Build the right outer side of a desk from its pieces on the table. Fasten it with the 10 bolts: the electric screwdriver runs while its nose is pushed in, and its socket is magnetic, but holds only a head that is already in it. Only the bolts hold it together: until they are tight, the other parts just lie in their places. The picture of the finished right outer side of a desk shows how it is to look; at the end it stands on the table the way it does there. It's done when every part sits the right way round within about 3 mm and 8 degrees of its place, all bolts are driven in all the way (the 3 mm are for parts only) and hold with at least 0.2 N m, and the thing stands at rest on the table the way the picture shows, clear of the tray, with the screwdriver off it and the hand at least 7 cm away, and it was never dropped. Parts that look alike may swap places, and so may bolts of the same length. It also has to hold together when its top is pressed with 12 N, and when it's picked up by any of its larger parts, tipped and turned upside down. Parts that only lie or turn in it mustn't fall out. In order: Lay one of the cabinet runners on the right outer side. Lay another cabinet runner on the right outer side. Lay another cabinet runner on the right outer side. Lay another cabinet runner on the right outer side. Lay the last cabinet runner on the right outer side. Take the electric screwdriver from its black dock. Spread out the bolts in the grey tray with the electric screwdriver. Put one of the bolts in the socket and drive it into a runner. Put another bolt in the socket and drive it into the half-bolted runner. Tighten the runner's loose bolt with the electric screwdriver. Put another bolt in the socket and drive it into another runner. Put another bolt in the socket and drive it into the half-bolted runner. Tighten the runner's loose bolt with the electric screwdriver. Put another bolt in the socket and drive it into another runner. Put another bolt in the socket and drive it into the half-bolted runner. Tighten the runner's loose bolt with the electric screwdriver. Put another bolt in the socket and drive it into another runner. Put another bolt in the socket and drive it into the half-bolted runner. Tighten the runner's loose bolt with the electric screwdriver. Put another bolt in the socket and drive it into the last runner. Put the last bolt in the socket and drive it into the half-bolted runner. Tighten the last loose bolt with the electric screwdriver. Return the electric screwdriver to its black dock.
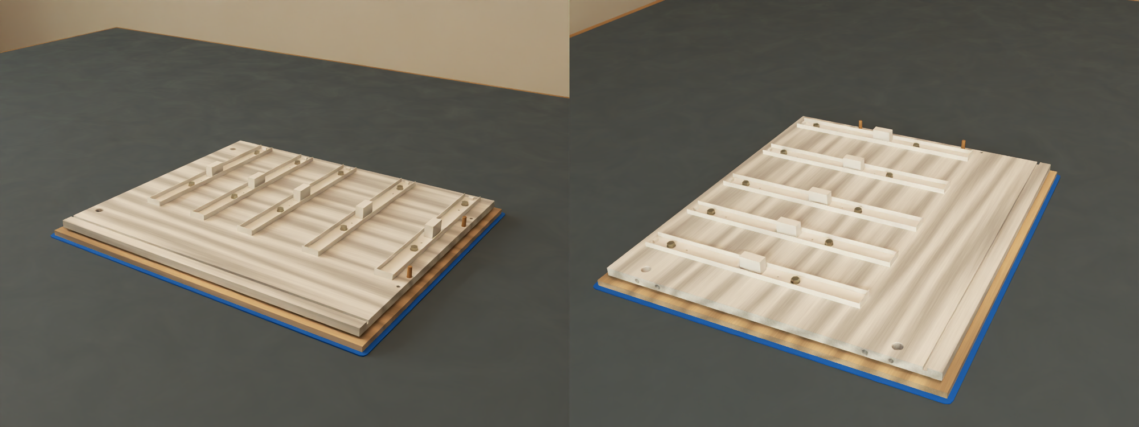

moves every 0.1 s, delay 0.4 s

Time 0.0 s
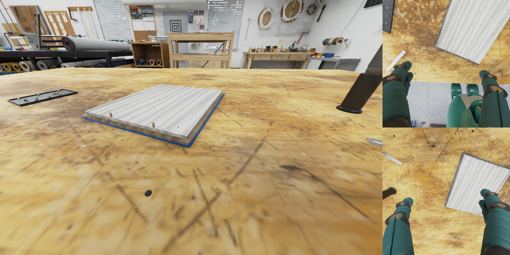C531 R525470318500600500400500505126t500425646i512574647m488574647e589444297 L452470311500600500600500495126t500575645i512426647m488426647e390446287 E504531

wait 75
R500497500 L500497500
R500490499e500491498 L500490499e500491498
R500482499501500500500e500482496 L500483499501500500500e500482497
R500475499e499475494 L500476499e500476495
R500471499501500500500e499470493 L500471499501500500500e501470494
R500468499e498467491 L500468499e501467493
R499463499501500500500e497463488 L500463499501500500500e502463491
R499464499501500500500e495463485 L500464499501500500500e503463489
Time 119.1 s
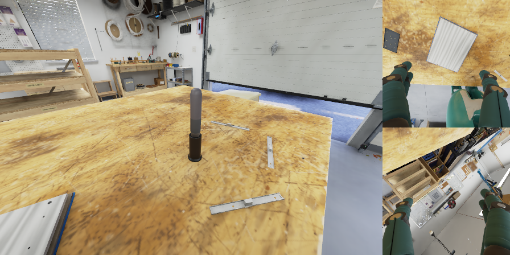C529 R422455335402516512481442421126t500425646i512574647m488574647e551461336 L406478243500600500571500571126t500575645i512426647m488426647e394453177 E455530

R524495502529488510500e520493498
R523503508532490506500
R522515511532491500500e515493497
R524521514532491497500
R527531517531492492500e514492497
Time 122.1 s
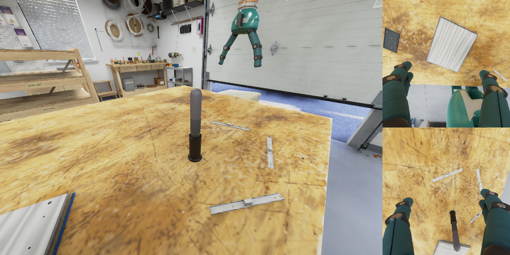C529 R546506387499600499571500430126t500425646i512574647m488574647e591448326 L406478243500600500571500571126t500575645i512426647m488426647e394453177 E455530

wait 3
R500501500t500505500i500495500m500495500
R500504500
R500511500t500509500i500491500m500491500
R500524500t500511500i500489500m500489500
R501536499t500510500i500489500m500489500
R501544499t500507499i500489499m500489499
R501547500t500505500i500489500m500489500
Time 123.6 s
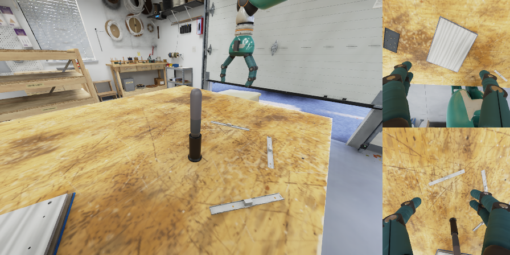C529 R546525386500600499571500430093t500442646i512553647m488553647e591453328 L406478244500600500571500571126t500575645i512426647m488426647e394453177 E455530

R500545497t500509493i500490493m500490493
R501544498t500509489i500490497m500490497
R501540500t500512487i500494499m500494499
R500532500t500510491i500494500m500494500
R499523500t500508495i500495500m500495500
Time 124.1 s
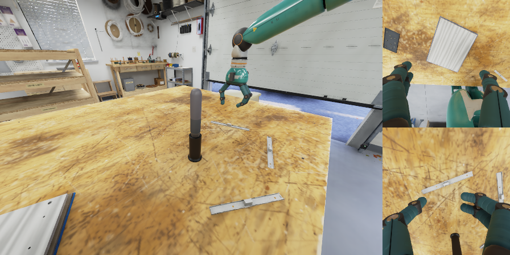C529 R546550386500600500571500430060t500454645i512532633m488532633e588463330 L406478244500600500571500571126t500575645i512426647m488426647e394453177 E455530

R499516501t500506498
R499512502t500505500
R499507502t500507500
Rt500504499i500499499m500499499
R500501500t500506497i500496498m500496498
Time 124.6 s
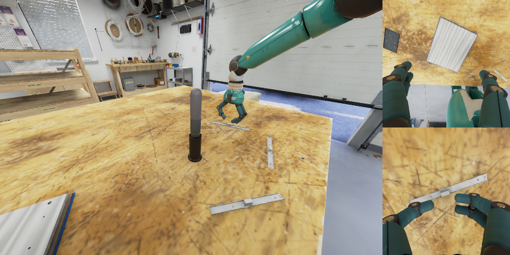C529 R547569386500600500571500430033t500471630i512521631m488521631e583473332 L406478243500600500571500571126t500575645i512426647m488426647e394453177 E455530

Rt500507497i500494498m500494498
Rt500500501i500501501m500501501
hold
Rt500497502
hold
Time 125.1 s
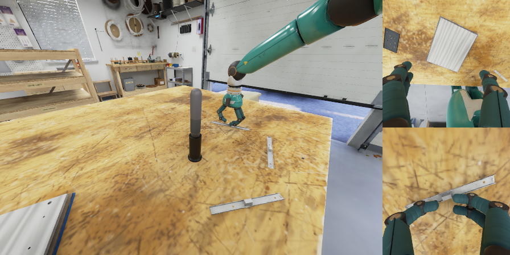C529 R546572386500600500571500430022t500479628i512518630m488518630e582475332 L406478243500600500571500571126t500575645i512426647m488426647e394453177 E455530

Ri500501500
hold
hold
hold
hold
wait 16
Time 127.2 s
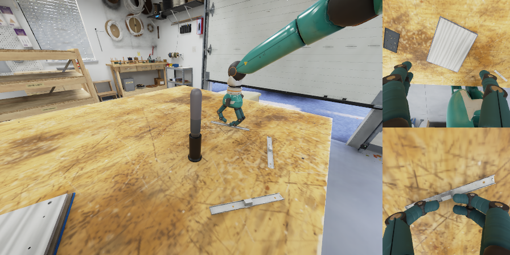C529 R546572386500600500571500430023t500479629i512519631m488519631e582475332 L406478244500600500571500571126t500575645i512426647m488426647e394453177 E455530

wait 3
R500502500
R500505500
R500508500
R500508500
R500506500
R500504501
hold
hold
R500501500t500504500i500497500m500497500
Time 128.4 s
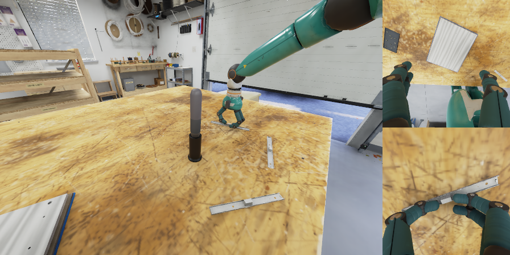C529 R546575386500600500571500430023t500479629i512519631m488519631e581477332 L406478244500600500571500571126t500575645i512426647m488426647e394453177 E455530

Rt500505500i500495500m500495500
Rm500495500
Rt500503500i500495500m500495500
R499500500t500503500i500501500m500495500
Rt500503500i500501500m500496500
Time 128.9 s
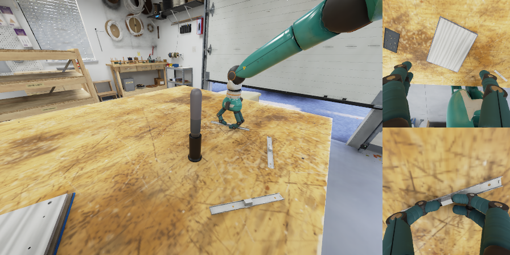C529 R546576387500600500571500430019t500481629i512518630m488518631e580478332 L406478244500600500571500571126t500575645i512426647m488426647e394453177 E455530

Rt500499499i500498499m500500499
R500500500t500500499i500495499m500500499
R500499500t500502498i500494498m500498498
R500498500
R500496500t500505498i500495498m500497499
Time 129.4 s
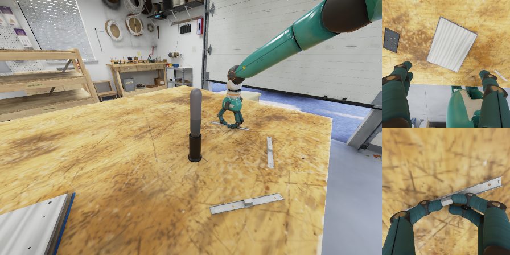C529 R546576387500600500571500430011t500486630i512517631m488511631e580478332 L406478244500600500571500571126t500575645i512426647m488426647e394453177 E455530

R500495500
R501494500
R501495500i500494498m500499500
R501496500i500493497m500499500
hold
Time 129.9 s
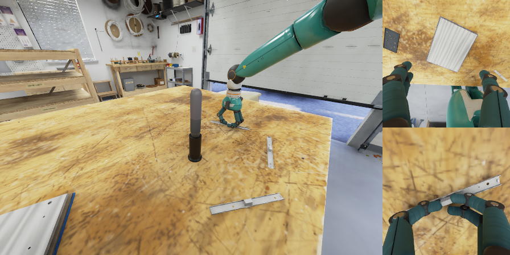C529 R546575386500600500571500430009t500485629i512515631m488509629e581478332 L406478244500600500571500571126t500575645i512426647m488426647e394453177 E455530

Rt500505498m500499500
Ri500493497
Rm500499500
Ri500492497
Rt500505497m500499500
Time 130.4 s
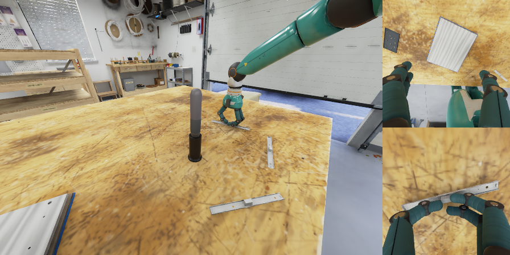C529 R546573386500600500571500430008t500485629i512514631m488507628e581476332 L406478244500600500571500571126t500575645i512426647m488426647e394453177 E455530

hold
Ri500492496
hold
hold
hold
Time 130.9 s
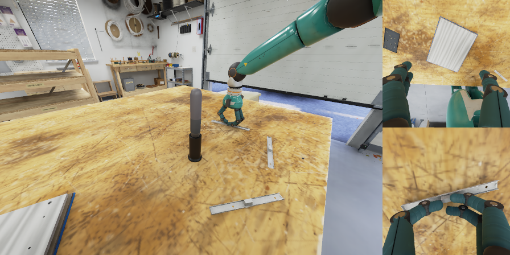C529 R547573386500600500571500430007t500486630i512515632m488506628e581476332 L406478243500600500571500571126t500575645i512426647m488426647e394453177 E455530

hold
hold
hold
hold
hold
hold
Ri500491495
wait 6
Rt500505498
hold
hold
hold
hold
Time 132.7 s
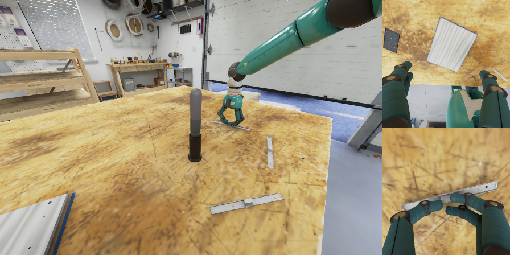C529 R547573386500600500571500430007t500486630i512514632m488506628e581476332 L406478244500600500571500571126t500575645i512426647m488426647e394453177 E455530

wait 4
R500501500
hold
R499502500
hold
R500501499
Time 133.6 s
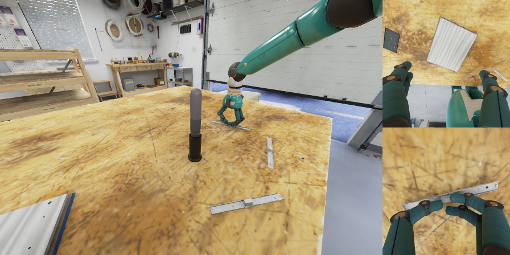C529 R547573386500600500571500430007t500486630i512514632m488506628e582476332 L406478244500600500571500571126t500575645i512426647m488426647e394453177 E455530

hold
hold
R500500501t500503498i500495497
Rt500501500i500499500
Rt500498500i500501500m500501500
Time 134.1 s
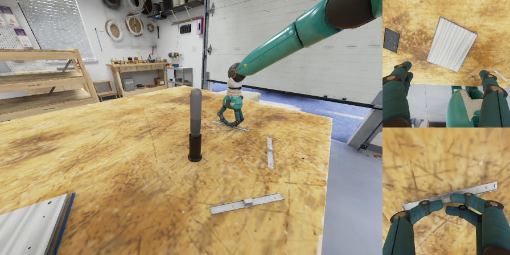C529 R546574386500600500571500430007t500486630i512514632m488506628e581477332 L406478244500600500571500571126t500575645i512426647m488426647e394453177 E455530

Rt500497500i500503500m500503500
Rt500495500i500505500m500505500
Rt500495500i500505500m500509501
Rt500497499i500502499m500509501
Rt500499499i500500499m500507501
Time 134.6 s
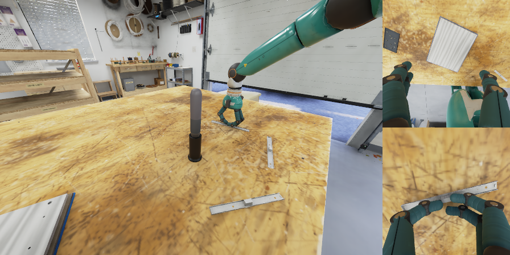C529 R546574386500600500571500430008t500485630i512515632m488506628e581477332 L406478244500600500571500571126t500575645i512426647m488426647e394453177 E455530

Ri500499499m500504501
Rm500502501
Rt500499500i500501500m500502501
Ri500501500
R500498500
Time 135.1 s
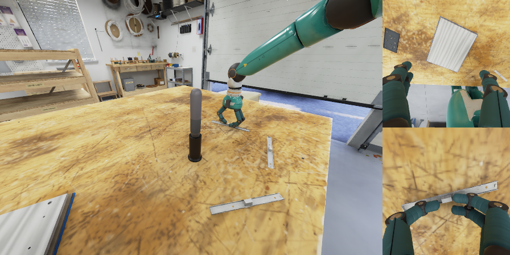C529 R546574386500600500571500430020t500480629i512519631m488517630e581477332 L406478244500600500571500571126t500575645i512426647m488426647e394453177 E455530

R500494500m500501500
R500491501
R500491500
R500494499
hold
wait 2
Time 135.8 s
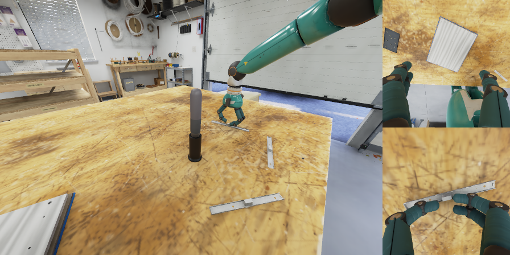C529 R546572387500600500571500430023t500479629i512520631m488519630e582475332 L406478243500600500571500571126t500575645i512426647m488426647e394453177 E455530

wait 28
R500502500500503500500
R500506500500508500500
R500511500500509500500
R500513499
R500511499
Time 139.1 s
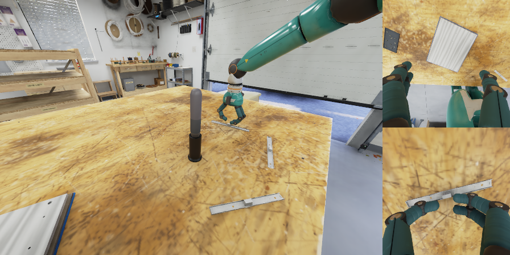C529 R546570386500600500571500430023t500479629i512520631m488519630e582474332 L406478244500600500571500571126t500575645i512426647m488426647e394453177 E455530

R500506500
R500503501
hold
R500501500
Rt500501500i500499500m500499500
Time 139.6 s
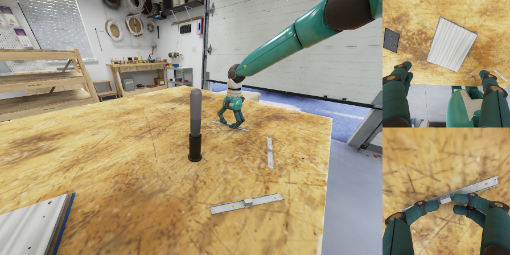C529 R546575386500600500564500423023t500479629i512520631m488519630e581477332 L406478244500600500571500571126t500575645i512426647m488426647e394453177 E455530

Rt500505500i500495500m500495500
hold
Rt500504500i500495500m500495500
R499500500t500503500i500495500m500495500
Rt500503500i500499500m500495500
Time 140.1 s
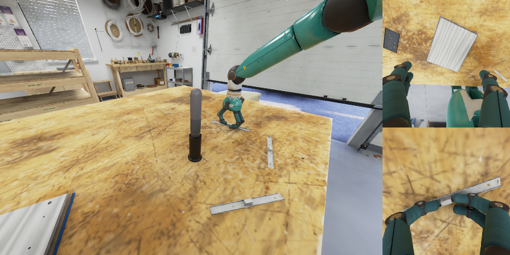C529 R546576386500600500564500423023t500479629i512519631m488519630e581478332 L406478243500600500571500571126t500575645i512426647m488426647e394453177 E455530

Rt500499500i500499499m500500499
Rt500501498i500497498m500500499
Rt500503497i500495497m500499498
hold
Rt500504498i500495498m500497499
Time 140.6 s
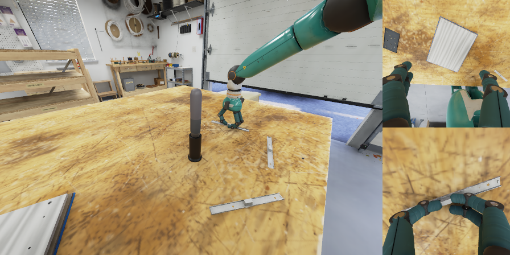C529 R546576386500600500564500423012t500484630i512515631m488512631e580478332 L406478243500600500571500571126t500575645i512426647m488426647e394453177 E455530

hold
R501498500i500494498
R501497500t500504498
R500496500t500505498m500499500
R500496500i500493497
R500495501
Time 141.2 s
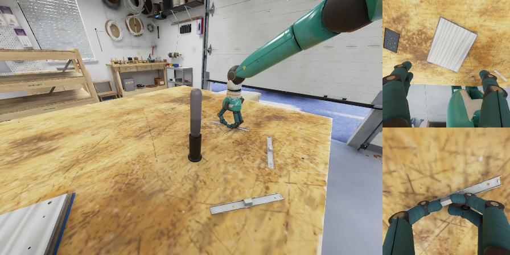C529 R546576386500600500564500423010t500485629i512514631m488509628e580478332 L406478244500600500571500571126t500575645i512426647m488426647e394453177 E455530

R500495501
R500496500
hold
hold
hold
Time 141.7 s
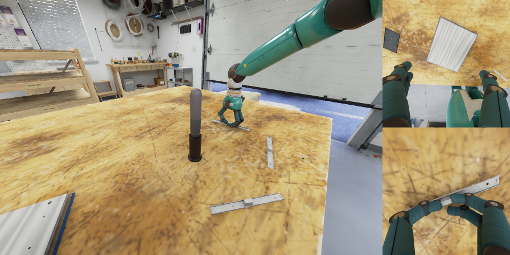C529 R546574386500600500564500423009t500485629i512514631m488508628e581477332 L406478244500600500571500571126t500575645i512426647m488426647e394453177 E455530

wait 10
Rt500504498
hold
Ri500492496
Rt500505498m500499500
hold
hold
hold
hold
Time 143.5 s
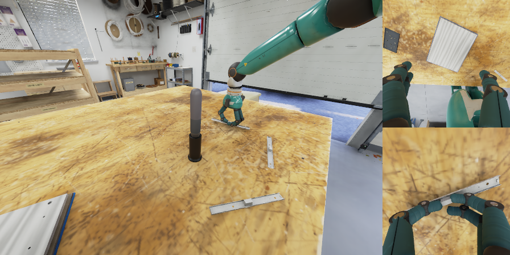C529 R546573386500600500564500423009t500485629i512514631m488508628e581476332 L406478244500600500571500571126t500575645i512426647m488426647e394453177 E455530

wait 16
R500499500
R500497500
R499491500
R499483500
R499476500t500504498
R500471501
R501468501
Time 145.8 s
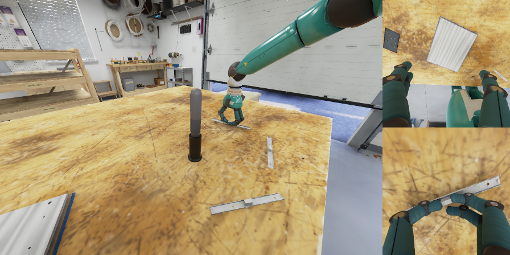C529 R546573386500600500564500423008t500485629i512514631m488507628e582476332 L406478244500600500571500571126t500575645i512426647m488426647e394453177 E455530

R501467500
R500467498e506480497
R499468498
R499468498
R498470497
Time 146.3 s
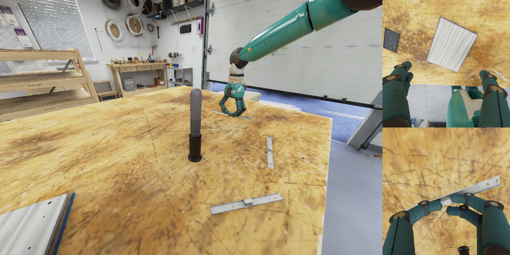C529 R546560387500600500564501423008t500485629i512514631m488507628e585468331 L406478244500600500571500571126t500575645i512426647m488426647e394453177 E455530

R496468495
R492467487
R488466477
R483465468499500500500
R480465463
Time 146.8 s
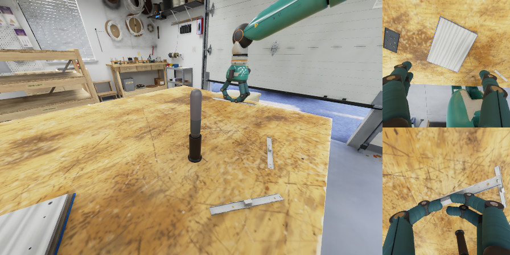C529 R546543386500600500564500423008t500485629i512514631m488507628e589460329 L406479244500600500571500571126t500575645i512426647m488426647e395453177 E455530

R479467460
R480469459
R480474458
R479481458
R477489459
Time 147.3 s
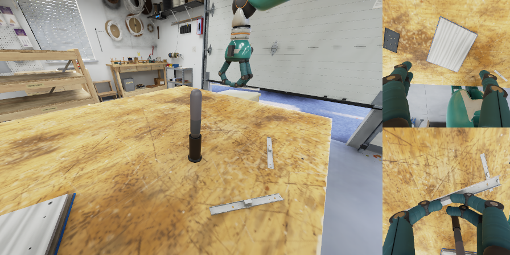C529 R539525372500600500564500423008t500485629i512514631m488507628e595451325 L406479243500600500571500571126t500575645i512426647m488426647e395453177 E455530

R477496460
R477499461
R478500460
R479500459e486498507
R479499458
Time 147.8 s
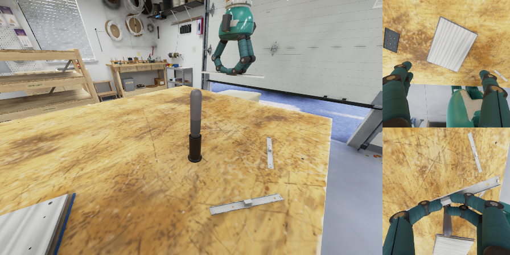C529 R528513350500600500564500423008t500485629i512514631m488507628e597447323 L406479243500600500571500571126t500575645i512426647m488426647e395453177 E455530

R479498459
R480495460
R480501459
R479505460
R479510462
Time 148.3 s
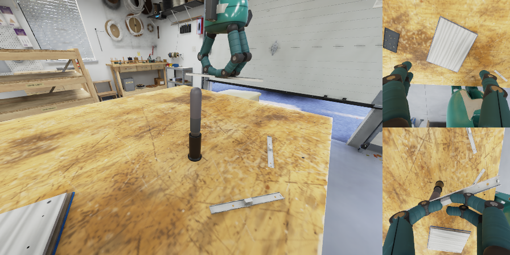C530 R516514324500600500564499423008t500485629i512514631m488507628e590448322 L406481241500600500571500570126t500575645i512426647m488426647e393455175 E455530

R479515463
R480521464e459510508
R482528468
R486532475
R491536482
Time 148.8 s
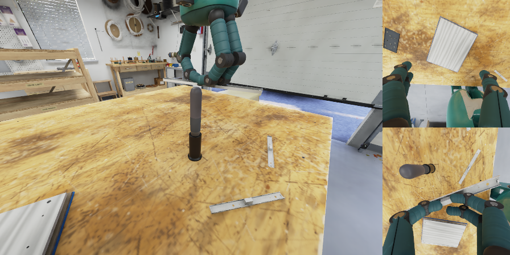C530 R505514303500600500564500423008t500485629i512514631m488507628e575449328 L406479240500600500571500570126t500575645i512426647m488426647e393454175 E455530

R495534492
R498534498
R501535501e496519501
R501535502
R500532502
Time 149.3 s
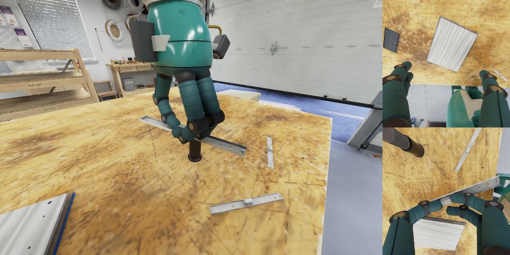C529 R497528292501600500564499423008t500485629i512514631m488507628e556457335 L406479244500600500571500571126t500575645i512426647m488426647e394453178 E455530

R500528501
R501521500
R501514500
R500508500
R500503501
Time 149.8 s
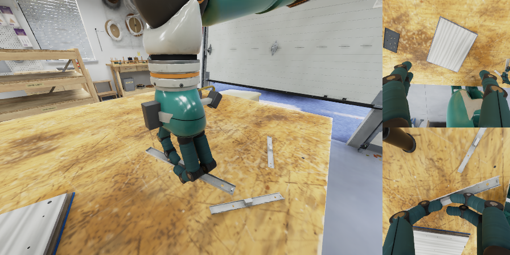C529 R496546291500600499564499423008t500485629i512514631m488507628e553468336 L406478244500600500571500571126t500575645i512426647m488426647e394453178 E455530

hold
R501500500
hold
hold
hold
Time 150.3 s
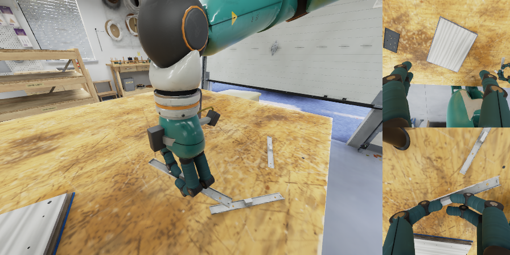C529 R496553292500600499564499423008t500485629i512514631m488507628e553473336 L406478243500600500571500571126t500575645i512426647m488426647e394453178 E455530

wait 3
Ri500492495
hold
hold
Ri500492496
hold
hold
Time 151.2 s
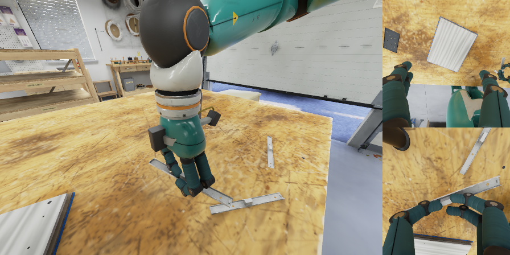C529 R497553292500600499564500423008t500485629i512514631m488507628e553473336 L406478244500600500571500571126t500575645i512426647m488426647e394453178 E455530

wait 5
E502501
E516509
E544525
E579544
E608560
E624569
E622568
E603557
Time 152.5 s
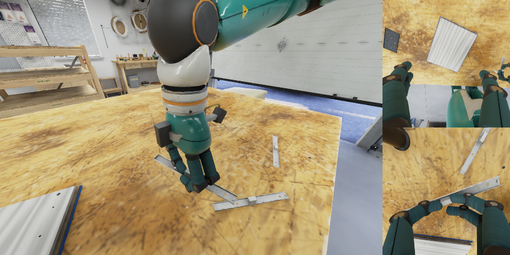C531 R499553292500600499561500421008t500485629i512514631m488507628e557472334 L407477247500600500573500568126t500575645i512426647m488426647e393452182 E458532

E570539
hold
hold
hold
hold
